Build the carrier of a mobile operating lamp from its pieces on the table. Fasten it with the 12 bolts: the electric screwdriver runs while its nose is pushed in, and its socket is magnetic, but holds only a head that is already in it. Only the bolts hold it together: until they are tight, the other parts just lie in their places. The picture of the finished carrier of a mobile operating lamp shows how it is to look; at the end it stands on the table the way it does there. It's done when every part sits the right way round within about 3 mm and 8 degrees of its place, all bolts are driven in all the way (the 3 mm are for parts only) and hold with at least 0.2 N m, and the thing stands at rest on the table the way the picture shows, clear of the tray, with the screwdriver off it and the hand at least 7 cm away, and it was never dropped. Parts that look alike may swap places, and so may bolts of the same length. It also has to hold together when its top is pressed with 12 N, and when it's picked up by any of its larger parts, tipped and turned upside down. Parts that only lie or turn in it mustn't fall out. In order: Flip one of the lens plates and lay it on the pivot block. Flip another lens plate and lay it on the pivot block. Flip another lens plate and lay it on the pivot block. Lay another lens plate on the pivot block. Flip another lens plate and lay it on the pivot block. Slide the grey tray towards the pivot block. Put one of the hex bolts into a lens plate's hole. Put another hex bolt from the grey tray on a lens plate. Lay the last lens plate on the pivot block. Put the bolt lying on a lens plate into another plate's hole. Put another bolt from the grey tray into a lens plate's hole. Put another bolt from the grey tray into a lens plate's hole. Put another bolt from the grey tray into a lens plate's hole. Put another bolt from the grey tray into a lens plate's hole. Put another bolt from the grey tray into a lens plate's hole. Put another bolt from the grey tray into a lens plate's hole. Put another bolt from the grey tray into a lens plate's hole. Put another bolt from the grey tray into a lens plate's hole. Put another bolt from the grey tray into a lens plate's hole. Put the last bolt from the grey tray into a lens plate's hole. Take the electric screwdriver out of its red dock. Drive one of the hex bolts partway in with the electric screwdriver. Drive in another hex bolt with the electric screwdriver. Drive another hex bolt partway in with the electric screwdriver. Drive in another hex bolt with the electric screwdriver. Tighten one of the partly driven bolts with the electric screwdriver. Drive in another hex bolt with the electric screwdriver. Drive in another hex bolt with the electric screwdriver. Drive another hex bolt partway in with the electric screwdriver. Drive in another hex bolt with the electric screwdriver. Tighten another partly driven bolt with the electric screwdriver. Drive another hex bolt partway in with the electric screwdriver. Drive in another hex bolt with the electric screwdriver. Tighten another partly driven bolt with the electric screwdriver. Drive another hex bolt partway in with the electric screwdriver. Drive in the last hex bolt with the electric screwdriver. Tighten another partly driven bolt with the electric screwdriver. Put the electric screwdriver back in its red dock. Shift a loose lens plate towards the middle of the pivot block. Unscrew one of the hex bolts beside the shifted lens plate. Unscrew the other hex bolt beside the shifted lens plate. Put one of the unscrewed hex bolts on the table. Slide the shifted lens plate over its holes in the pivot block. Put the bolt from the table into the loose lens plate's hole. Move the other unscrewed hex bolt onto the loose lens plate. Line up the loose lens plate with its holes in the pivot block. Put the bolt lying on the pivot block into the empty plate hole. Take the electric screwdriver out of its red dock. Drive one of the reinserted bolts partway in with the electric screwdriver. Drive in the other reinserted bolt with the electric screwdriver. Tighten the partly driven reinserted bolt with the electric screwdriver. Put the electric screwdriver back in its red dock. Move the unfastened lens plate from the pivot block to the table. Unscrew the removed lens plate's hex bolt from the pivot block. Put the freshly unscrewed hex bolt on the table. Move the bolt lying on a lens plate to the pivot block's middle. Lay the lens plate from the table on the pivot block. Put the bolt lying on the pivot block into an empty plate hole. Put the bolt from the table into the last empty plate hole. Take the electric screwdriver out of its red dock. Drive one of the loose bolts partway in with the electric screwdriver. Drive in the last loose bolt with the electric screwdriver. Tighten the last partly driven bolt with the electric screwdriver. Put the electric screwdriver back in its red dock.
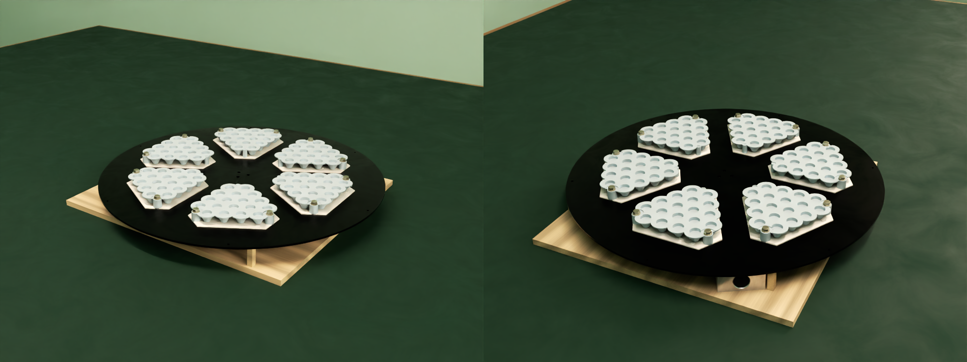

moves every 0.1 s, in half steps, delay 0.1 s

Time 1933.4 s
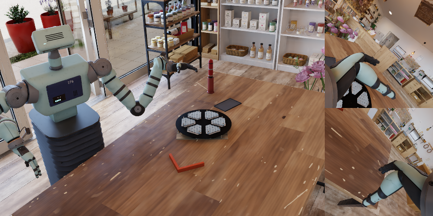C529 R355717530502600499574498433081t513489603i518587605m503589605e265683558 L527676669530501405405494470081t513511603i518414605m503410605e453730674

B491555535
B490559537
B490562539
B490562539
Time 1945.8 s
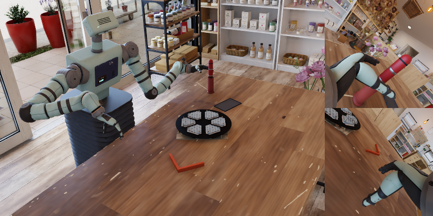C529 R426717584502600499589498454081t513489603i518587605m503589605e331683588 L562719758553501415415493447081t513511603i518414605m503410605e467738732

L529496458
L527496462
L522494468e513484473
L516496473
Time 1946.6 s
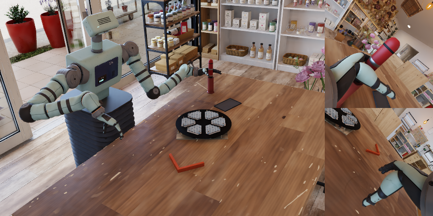C529 R425717584502600499589498454081t513489603i518587605m503589605e331683588 L571719743553501415415493447081t513511603i518414605m503410605e470734724

hold
hold
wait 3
Lt500499500i500498499
Lt503490503i500516502m500508500
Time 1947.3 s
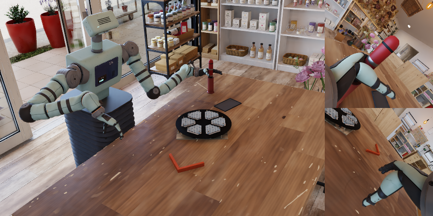C529 R425717584502600499589498454081t513489603i518587605m503589605e331683588 L572719743553501415415493447081t513511603i518414605m503410605e471733723

Lt509471503i500544489m500536492
Lt513451494i499551464m501554468
Lt511446483i499532449m501546456
Lt507462481i499508459m501522458
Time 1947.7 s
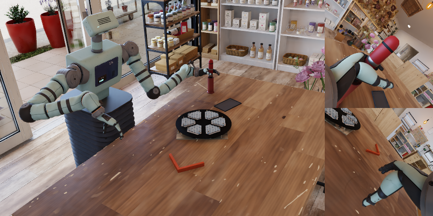C529 R425717584502600499589498454081t513489603i518587605m503589605e331683588 L572719743553501415415493447002t523476605i517466585m504456588e471733723

Lt504483488i500496479m500505479
Lt502492493i501497490m500500491
L499498504i501496490m500499492
Li501496490m500499491
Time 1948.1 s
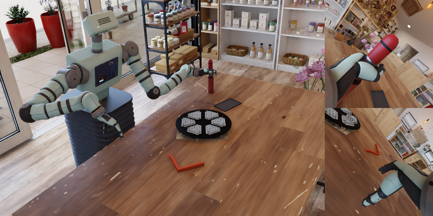C529 R425717584502600500589498454081t513489603i518587605m503589605e331683588 L572719742553501415415493447000t529450590i517468563m504468563e471733723

Lt501496498i501495488m500499490
Lt500497497m500498490
Lt500496496i501494488m500497489
Lt500495496i501493487m500497488
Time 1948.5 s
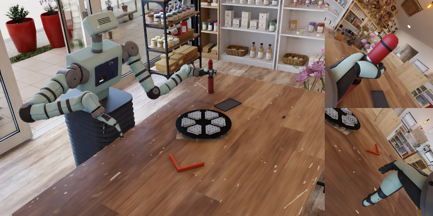C529 R426717584502600500589498454081t513489603i518587605m503589605e331683588 L572719742553501415415493447000t529448588i517469561m504469561e471733723

Lt500495496m501496488
hold
Lt499495497i500492487m501495488
Lm500494487
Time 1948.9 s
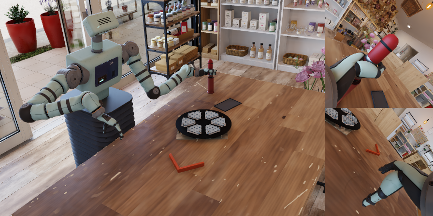C529 R426717584502600500589498454081t513489603i518587605m503589605e331683588 L572719742553500415415493447000t529446586i517469561m505469560e471733723

hold
Li501493487m500494487
Lm500494487
Li501493486m501494486
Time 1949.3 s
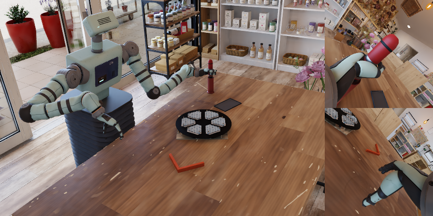C529 R426717584502600500589498454081t513489603i518587605m503589605e331683588 L572718742553500415415493447000t529445586i516469560m504469559e471733723

hold
hold
hold
Li502493486
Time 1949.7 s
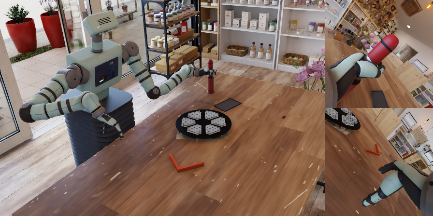C529 R426717584502600500589498454081t513489603i518587605m503589605e331683588 L572718742553500415415493448000t529445586i517470560m505470559e471733723

Lt499495497
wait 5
Li501493485
Lt498495497m500493486
hold
hold
hold
hold
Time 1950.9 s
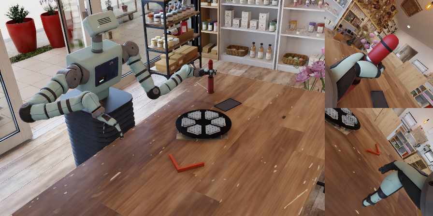C529 R426717584502600500589498454081t513489603i518587605m503589605e331683588 L572718742553500415415493448000t529445586i516470559m504470558e471733723

hold
hold
Lt499494496
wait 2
L494496508
L494494508m501493487
L496488510
L496480510
L496470510
L494460508e516490493
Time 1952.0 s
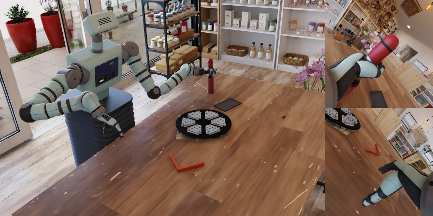C529 R426717584502600499589498454081t513489603i518587605m503589605e331683588 L572715743553500415415493447000t529445586i516470559m505470558e472733723

L496450504t498494496
L497442506
L497438506i502493485
L499438504503500500500e525480497
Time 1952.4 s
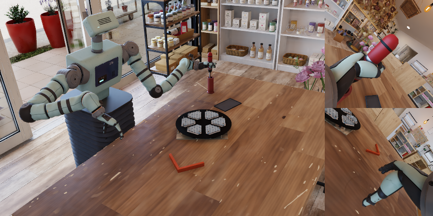C529 R426717584502600499589498454081t513489603i518587605m503589605e331683588 L572704743553500415415493447000t529445585i516470559m505470558e476730723

L499436504
L497436503
L496440499
L493444496503502500500e524478493
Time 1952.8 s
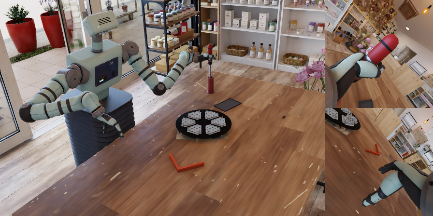C529 R426717584502600499589498454081t513489603i518587605m503589605e331683588 L572690743553500415415493447000t529445586i517470559m505471557e481726722

L485454481501506501500m500492489
L471468462501512501500
L460480442501518499500
L450488429500524500500e473506473
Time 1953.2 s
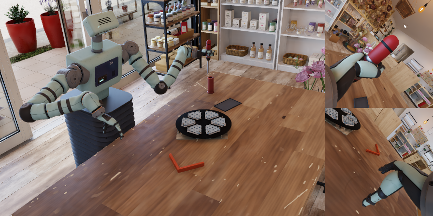C529 R426717584502600499589498454081t513489603i518587605m503589605e331683588 L566684735546500411411494454000t529445586i517470559m504471557e481724719

L444494423500526500500
L443496419501526499500e461518483
L444500417501526501500e456534509
L446500419500528500500m501492490e457542531
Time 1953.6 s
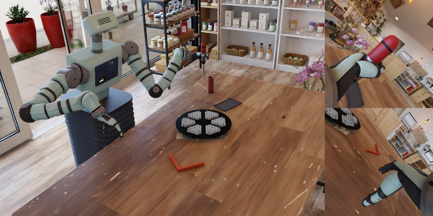C529 R426717584502600500589498454081t513489603i518587605m503589605e331683588 L554683716530501404405493471000t529445586i517470559m504471557e472729715

L447498420500528500500e464540541
L449494422500528500500e473536546
L447494420500528500500t499495497e481530549
L446496422500526500500t500499499e487528552
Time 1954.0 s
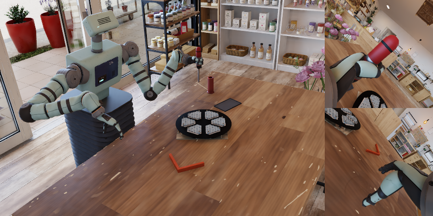C529 R425717584502600499589498454081t513489603i518587605m503589605e331683588 L542683697510501401401494490000t529445586i517470559m505471557e465736724

L444500423500526500500t500499500e491522554
L443500422500528500500e498516552
L444498423500528500500t499498499e509508550
L448498424500526500500m500491491e521504550
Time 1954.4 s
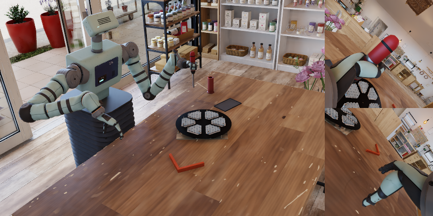C529 R425717584502600499589498454081t513489603i518587605m503589605e331683588 L530683679491501400401494509000t530447587i517470559m505471557e464740734

L448500427500526500500t498497498i501492486e529498550
L446502427500526500500t499498499e533492546
L446502427500526500500e531488523
L448500424500526500500
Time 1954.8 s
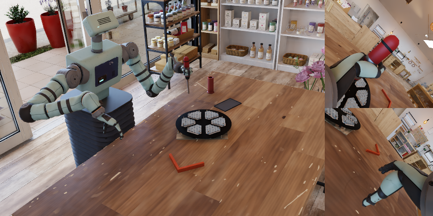C529 R426717584502600499589498454081t513489603i518587605m503589605e331683588 L518683661473501404404494527000t530447587i516470559m504470557e470738742

L450498423500526500500t499497498
L447498423500524500500e519486473
L454500439501520501500e523486486
L468498461501514501500t499496498
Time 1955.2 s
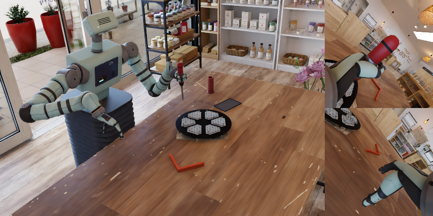C529 R425717584502600500589498454081t513489603i518587605m503589605e331683588 L506684645456500410410493543000t529447586i516470559m504470557e474736737

L480496480500508500500
L493496493t498496498i502492487m501492491
hold
Lt498496497
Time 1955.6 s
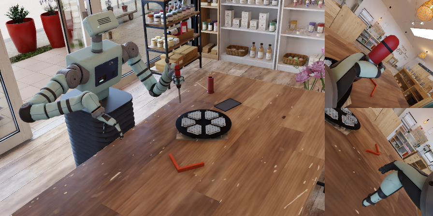C529 R425717584502600500589498454081t513489603i518587605m503589605e331683588 L504684642453500412412493547000t529446586i516470559m505470557e474735735

Lt499496498
L499496504501500499500t499498499
Lt500499499
hold
Lm501491491
hold
Lt499498499
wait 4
Lm500491491
hold
hold
hold
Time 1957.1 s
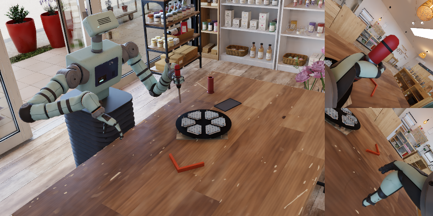C529 R425717584502600500589498454081t513489603i518587605m503589605e331683588 L504684642453501412412493547000t530447586i517470559m505470558e474735735

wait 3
Lt498497499i501492488
hold
hold
Lt499496498
Lm500492491
hold
hold
Lt499496497
hold
Lt499495497
hold
hold
Li502492487m501492491
hold
Lt498495497
hold
hold
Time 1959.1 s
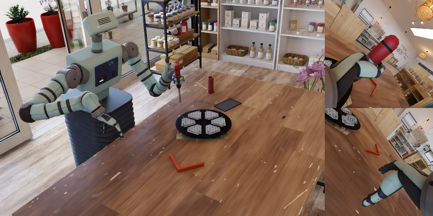C529 R425717584502600500589498454081t513489603i518587605m503589605e331683588 L504684642453501412412493547000t529445585i516470559m504470557e474735735

hold
hold
Lt498495496
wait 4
Lm500492490
hold
hold
Li502492487
hold
Lt499495498
Lt499497499
Lt500499500 B502498500
Lm501492491 B510491500
B520481500
B526475500
